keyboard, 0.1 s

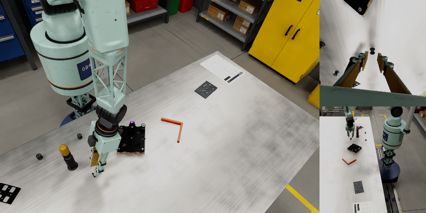R -202 934 405, -25 94 -24, 54 -7 -84, 40. Base. Camera 1011, 7 76 64, 100 -9 0

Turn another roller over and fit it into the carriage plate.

> a1 i1 l2
